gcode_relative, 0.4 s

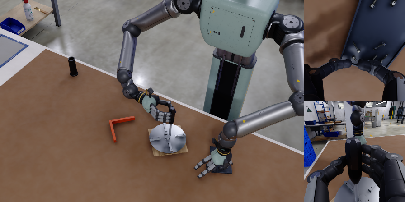R 450 -114 181, 11 99 -4, 99 -11 3, 23, tips 0 -21 145, 23 20 146, 0 19 146, -23 19 147. L 509 173 9, 3 -2 -100, -66 75 -3, 9, tips 0 14 128, 23 -98 133, 0 -12 130, -23 -95 136. Base. Camera 1499 333 1477, -61 -32 -73, -48 88 2

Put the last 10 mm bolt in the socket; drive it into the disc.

T1 G91 G1 X0.0 Y0.0 Z0.0 A0.0 B0.0 C0.0 S7.6
T2 G91 G1 X-1.0 Y0.2 Z-5.8 A0.0 B0.1 C0.8 S7.1
T2 M100 (index) 0.0 0.2 0.0
T2 M100 (ring) 0.0 0.9 1.0
